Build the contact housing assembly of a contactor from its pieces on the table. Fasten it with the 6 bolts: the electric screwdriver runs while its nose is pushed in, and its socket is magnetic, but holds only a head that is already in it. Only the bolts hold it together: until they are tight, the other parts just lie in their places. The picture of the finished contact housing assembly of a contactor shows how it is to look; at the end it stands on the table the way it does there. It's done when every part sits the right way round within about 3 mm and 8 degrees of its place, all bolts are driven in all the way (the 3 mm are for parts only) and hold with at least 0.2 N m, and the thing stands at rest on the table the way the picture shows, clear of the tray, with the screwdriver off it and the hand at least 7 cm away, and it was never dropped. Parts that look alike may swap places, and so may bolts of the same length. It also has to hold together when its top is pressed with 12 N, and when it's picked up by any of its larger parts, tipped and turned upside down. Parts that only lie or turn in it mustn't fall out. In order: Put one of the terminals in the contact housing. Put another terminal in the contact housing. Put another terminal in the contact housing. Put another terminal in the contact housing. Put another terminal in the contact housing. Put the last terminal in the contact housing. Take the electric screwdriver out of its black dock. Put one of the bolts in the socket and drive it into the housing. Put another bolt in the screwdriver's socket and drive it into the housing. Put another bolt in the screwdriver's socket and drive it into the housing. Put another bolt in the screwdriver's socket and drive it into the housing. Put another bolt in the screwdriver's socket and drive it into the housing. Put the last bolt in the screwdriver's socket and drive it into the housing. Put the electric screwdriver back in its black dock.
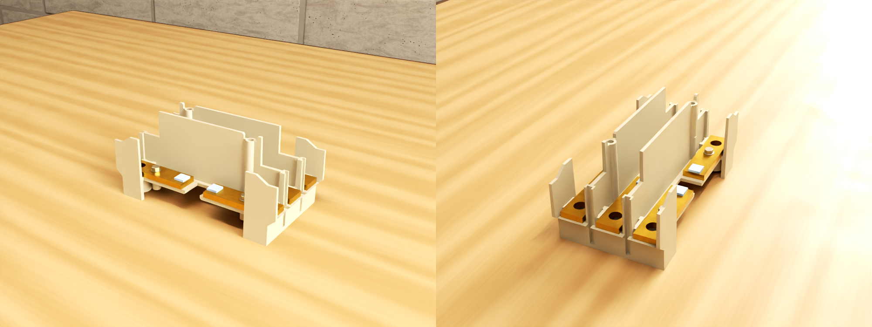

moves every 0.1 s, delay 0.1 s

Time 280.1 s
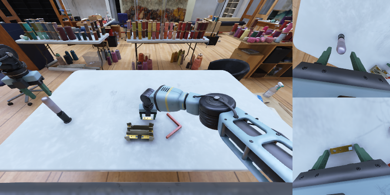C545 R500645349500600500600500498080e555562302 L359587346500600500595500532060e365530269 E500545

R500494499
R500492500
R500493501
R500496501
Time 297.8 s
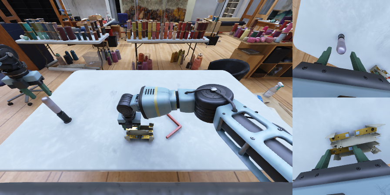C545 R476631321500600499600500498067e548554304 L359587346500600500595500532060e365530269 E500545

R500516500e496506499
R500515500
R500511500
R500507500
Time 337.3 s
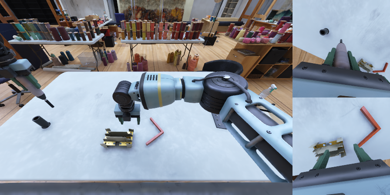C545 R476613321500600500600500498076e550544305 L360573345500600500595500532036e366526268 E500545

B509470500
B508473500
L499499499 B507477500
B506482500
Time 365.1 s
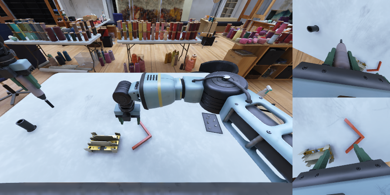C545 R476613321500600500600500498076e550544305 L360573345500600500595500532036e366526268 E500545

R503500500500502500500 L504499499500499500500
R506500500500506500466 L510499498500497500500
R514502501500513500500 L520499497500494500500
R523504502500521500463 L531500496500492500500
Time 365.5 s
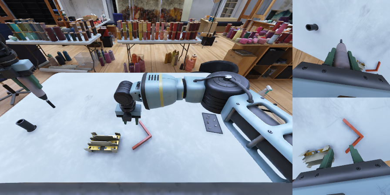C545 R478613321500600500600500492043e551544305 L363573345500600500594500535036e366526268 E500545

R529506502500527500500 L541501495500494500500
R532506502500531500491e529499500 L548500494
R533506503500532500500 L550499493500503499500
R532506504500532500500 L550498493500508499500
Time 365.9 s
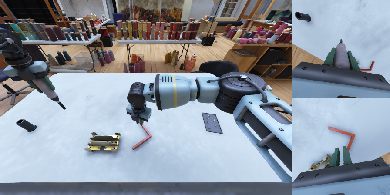C545 R491616322500600500588500452012e562544305 L381574342500600500591500540036e365526267 E500545

R532507502499532499500 L550499492499508500500e506495507
R533506502499532499500 L550500493500505500500
R533505502500532500500 L551500494
R534506500500533500500 L551501493e513494515
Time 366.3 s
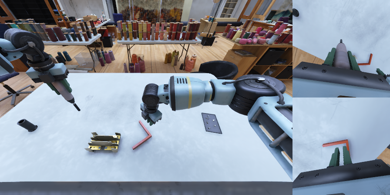C545 R505620324500600499555499417012e575546304 L402576340500600501595500532036e367525270 E500545

R533504501500532500500e529499494 L551497494
R533506502500532500500 L551496494e518490518
R534510501499532499500e528507492 L550500492
R531501506501532500500 L551491495e523485518
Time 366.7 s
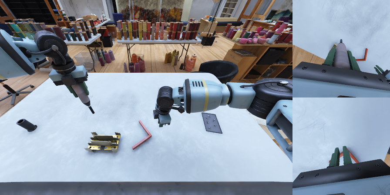C545 R519622324500600499509499400012e588547301 L425575337500600500595500532036e374524277 E500545

R533510500499532500500 L549503492
R531503504501532500500 L549496494
R534509501499533499500 L548502491e528494520
R534506503500532500500 L549497493
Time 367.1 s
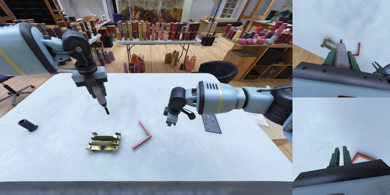C545 R533626326500600499462499408012e599548296 L446576334500600500595500532036e384520286 E500545

R535505503500532500500 L547496494
R534506501500532500500 L542499495e530494516
R533505502500532500500 L532498498
R533505502500532500500e520501487 L521497498
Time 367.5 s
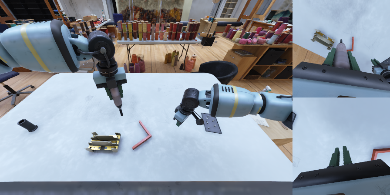C545 R548627327499600499423499436012e609549289 L465575331500600500595500532036e397516293 E500545

R532505503500532499500 L511497499e509497503
R531507502500532499500 L504499499
R531505503500532500500
R532507501500532500500
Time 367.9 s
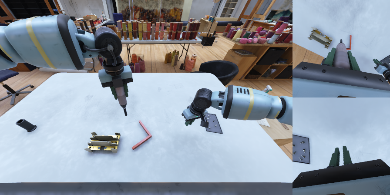C545 R562629328499600500402499480012e617548282 L470573330500600501595500532036e402514294 E500545

R532505502500532500500
R533505501500532500500
R534505501500532500500e513499485
R533506502500532500500
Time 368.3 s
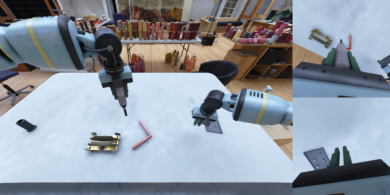C545 R576631328499600500404499528012e624550275 L470573330500600500595500532036e401514294 E500545

R532506503500532500500
R533505502500532500500
R533507501500530500500
R530510502500527500500e506500491
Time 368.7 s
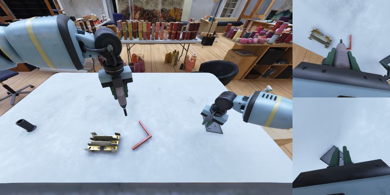C545 R590633329499600500428499570012e628550269 L470573330500600500595500532036e401514294 E500545

R526513502500521500500
R522515502500514499500
R515514501500507499500
R509511500
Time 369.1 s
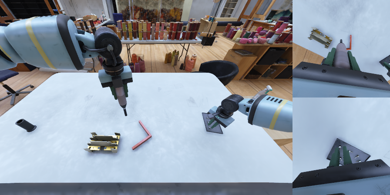C545 R601639330499600500450500587012e630551266 L470573330500600500595500532036e401514294 E500545

R504507500501500500500
hold
hold
hold
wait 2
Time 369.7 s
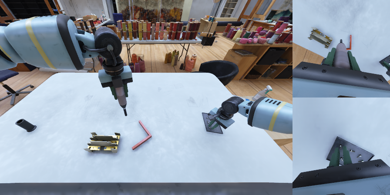C545 R602642330499600501451499587012e630552266 L470573330500600500595500532036e401514294 E500545

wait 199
R501500500500501500504
R502501500500502500500
R503503500499503499497
R503505500499503499500
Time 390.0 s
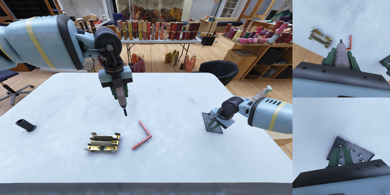C545 R603642330499600500453499588016e630552266 L470573330500600500595500532036e401514294 E500545

R502506500
R500506500
R499504500
hold
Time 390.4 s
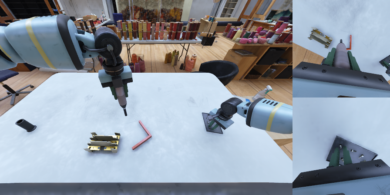C545 R603644330500600499455500589013e629553267 L470573330500600500595500532036e401514294 E500545

R500501500
R500501500500500500487
hold
hold
hold
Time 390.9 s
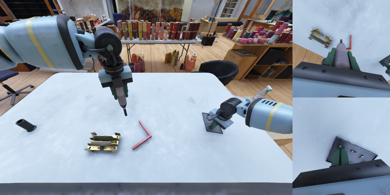C545 R603645330500600500455500589003e629554267 L470573330500600500595500532036e401514294 E500545

hold
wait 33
R500499499
R500494499
R496489500501501502500
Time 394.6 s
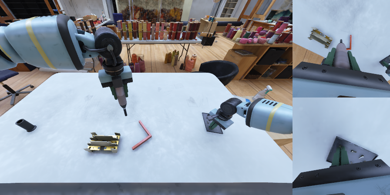C545 R603644330500600499455501589003e629554267 L470573330500600500595500532036e401514294 E500545

R488484500500502504500
R475484499499503508500
R459488500499504513500e498498503
R448493500499505516500
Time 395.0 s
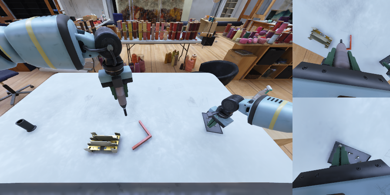C545 R596638330491600499458497591003e630552266 L470573330500600500595500532036e401514294 E500545

R443493500499506518500
R441492499499506519500
R442491500498506519500e493506508
R443491500497506519500
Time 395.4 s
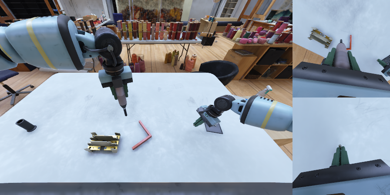C545 R571635330465594500468488594003e628555268 L470573330500600500595500532036e401514294 E500545

R444491501497506518500
R444492500497506518500
R444491500497505519500
R443491499496505519500e487515510
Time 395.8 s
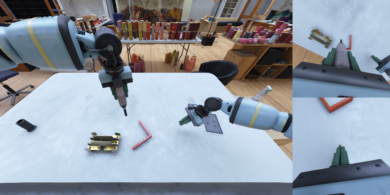C545 R547631330442581499480486597003e624559272 L470573330500600500595500532036e401514294 E500545

R442490499496505519500
R443489499496505518500
R445489500495504518500
R446490500495503519500
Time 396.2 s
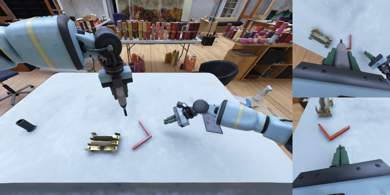C545 R522626330422562499490489599003e617567277 L470573330500600500595500532036e401514294 E500545

R445491498495503519500e475527506
R444490497495504518500
R445490499495503518500
R447492500495502516500
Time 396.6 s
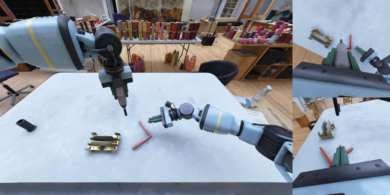C545 R498622330408538499497495600003e606579280 L470573330500600500595500532036e401514294 E500545

R451492501496502513500
R456493500497502509500
R462496498e473507509
R469497498
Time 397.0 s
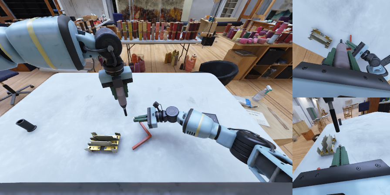C545 R477619330402522500500500600003e591590282 L470573330500600500595500532036e401514294 E500545

R479498500
R489499500500500500500
hold
hold
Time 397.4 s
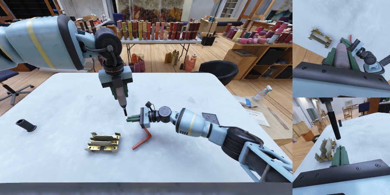C545 R469618330402521500500500600003e584590285 L470573330500600500595500532036e401514294 E500545

hold
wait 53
R499498500
R499493500501500502500
R499489501501500504500
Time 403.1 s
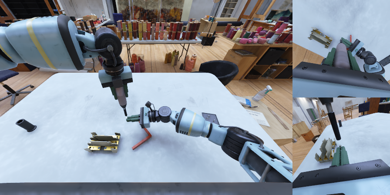C545 R469618330402521500500500600003e584590285 L470573330500600500595500532036e401514294 E500545

R500489501
R500490501500500502500
R500492501
R500495500 L500499500500494500500
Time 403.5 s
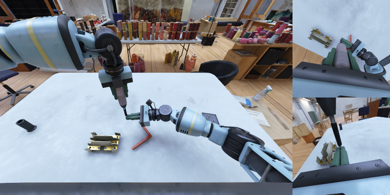C545 R469613330402518500500499600003e584590284 L470573330500600500595500532036e401514294 E500545

R500497500 L500499500500473500500
L501500499500453500500e503492498
L500500499500445500500
L500500499500444500500
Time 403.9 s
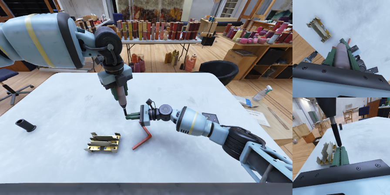C545 R469612330402518500500499600003e584590285 L470573330500600500576500565036e402512294 E500545

L500499500500444499500e503488496
L500500500500459499500
L501499500500500500500
L501498500500538500500
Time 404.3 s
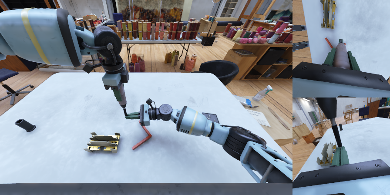C545 R469611330401517500500499600003e585589285 L469572330500600500512500599036e403507292 E500545

R501500500 L500499500500553499500e497510503
Re499497499 L499499500500555499500
L499499500500556500500
L500498500500549501500
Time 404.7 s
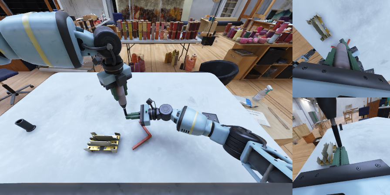C545 R469611330401517500500499600003e585590285 L469573330500600501578499562036e402511293 E500545

R500503499 L500502500499528501500
hold
hold
hold
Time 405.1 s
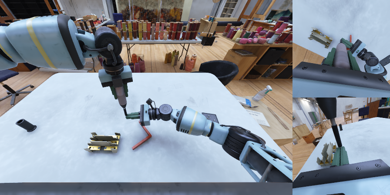C545 R469612330401517500500499600002e584589285 L470573331500600500595500531036e402514294 E500545

hold
hold
hold
hold
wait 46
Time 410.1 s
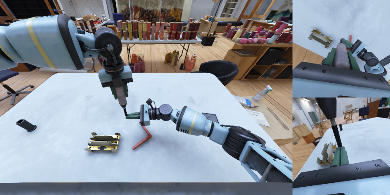C545 R469612330401517500500499600002e584589285 L470573331500600500595500532036e402514294 E500545

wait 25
R500500500500500500515
hold
hold
R500500500
hold
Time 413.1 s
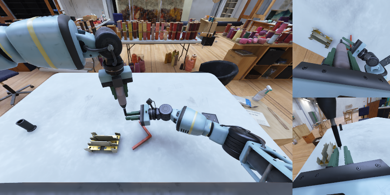C545 R469612331401517500500499600017e584590285 L469573331499600500595501532036e402514294 E500545

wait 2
R504501500
R509501500
R514502498 L496500496
R515503496500501499500 L490501492
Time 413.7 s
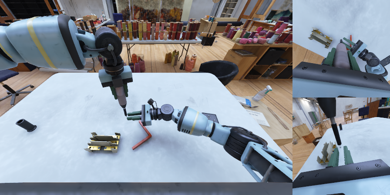C545 R472612330401517500500499600017e586590284 L469573330500600500595500532036e402514294 E500545

R506503491500502498500 L480501485
R492504486500504498500 L471501478
R475504482499506497500 L463503472
R462505478499507495500 L460505470
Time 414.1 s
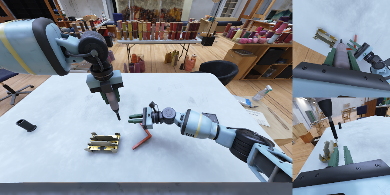C545 R473614327402519503503499600017e590589283 L461574324500600500595500532036e392515290 E500545

R456504476499507495500 L459506469e460506469
R458504475499507495500e465457536 L459506469
R459503476499507495500e455448542 L459504469e463509462
R462513473498508493500 L459510468
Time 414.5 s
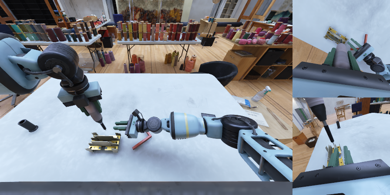C545 R453617316405527514515501599017e579579293 L442579310500600500595500532036e375519277 E500545

R463498482501508496500 L465503475
R469511482500506495500 L471515479
R478511489500504497500 L482522486
R487511494500503498500 L491526492
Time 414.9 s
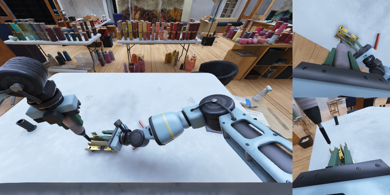C545 R438619307408533523524500597017e558564302 L427583299500600500595500532036e362525262 E500545

R495511496 L497527497e497508497
R498507498 L498524499
R500505499 L500519500
R500503498 L501515501
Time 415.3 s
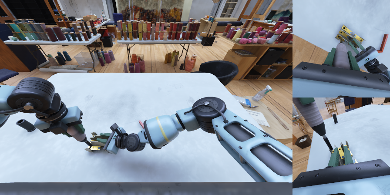C545 R436624306409534525526500596017e552566301 L426595298499600500595500532036e360530259 E500545

L501509502
L500504501
hold
hold
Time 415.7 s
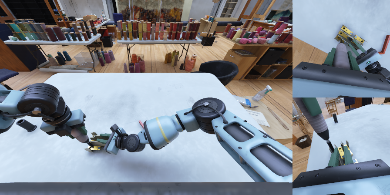C545 R436624306409534525526500596017e552567301 L426599299499600500595500532036e360532260 E500545

hold
hold
hold
hold
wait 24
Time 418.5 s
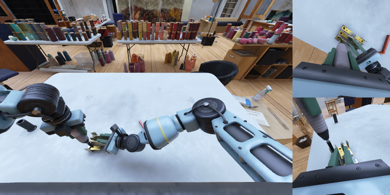C545 R436624306409534525526500596017e552567301 L426599298499600500595500532036e360532260 E500545

hold
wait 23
L500499500
L500500500
L499501500
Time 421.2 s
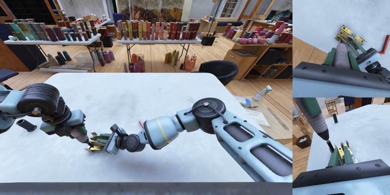C545 R436624306409534525526500596017e552567301 L426599299499600500595500532036e360532260 E500545

L499502499
L499502499
L500502499
L500501500
